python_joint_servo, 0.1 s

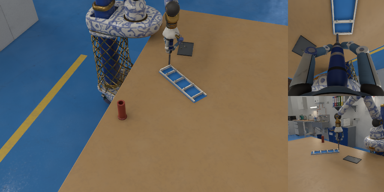R joints 23 27 -23 113 17 45 102, 373 -272 139, 0 4 -100, -93 -37 -1, 20, tips 0 -17 146, 22 10 146, -10 8 145. Torso joints 517. Base. Camera 668 -1550 1056, -24 67 -71, 94 33 -1
arm.servo_j([0.403, 0.473, -0.401, 1.964, 0.289, 0.787, 1.787])
arm.gripper.move(0.020)
arm.move_thumb(0.000, -0.017, 0.146)
arm.move_index(0.022, 0.010, 0.146)
arm.move_middle(-0.010, 0.008, 0.145)
torso.move(0.517)
base.move(0.000, 0.000, 0.000)

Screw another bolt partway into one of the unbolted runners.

arm.servo_j([0.401, 0.474, -0.400, 1.963, 0.289, 0.787, 1.789])
arm.gripper.move(0.021)
arm.move_thumb(0.001, 0.010, 0.129)
arm.move_index(-0.018, -0.010, 0.116)
arm.move_middle(0.024, -0.008, 0.115)
